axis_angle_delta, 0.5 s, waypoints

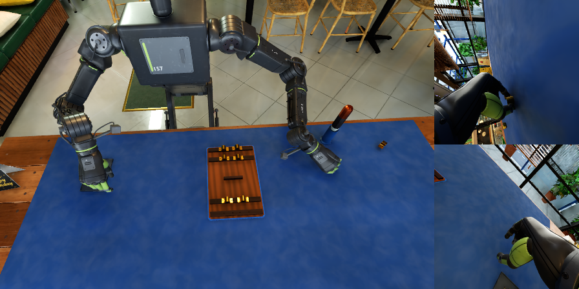R 463 -219 133, 0 0 -100, 98 18 0, 23, tips 16 20 124, 15 74 126, 7 43 74, -10 40 66, -21 39 59. L 382 625 15, -23 73 -64, -95 -30 -1, 7, tips 15 -31 124, 16 -62 125, 7 -45 65, -10 -42 58, -22 -41 53. Base. Camera 769 155 824, -53 0 -85, 4 100 -2

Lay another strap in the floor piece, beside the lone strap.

right position: 0.0 0.0 0.0; rotation: 0.83 -0.56 0.00 0.1; gripper: 2.3; thumb: 0.0 0.0 0.0; index: 0.0 0.0 0.0; middle: 0.0 0.0 0.0; ring: 0.0 0.0 0.0; little: 0.1 0.0 -0.1
left position: 0.4 -2.1 3.7; rotation: -0.95 -0.30 0.08 10.3; gripper: 0.0; thumb: 0.0 -0.6 -0.1; index: 0.1 0.5 -0.2; middle: 0.0 0.0 0.0; ring: 0.0 0.0 0.0; little: 0.0 0.0 0.0
base: 0.0 0.0 0.0
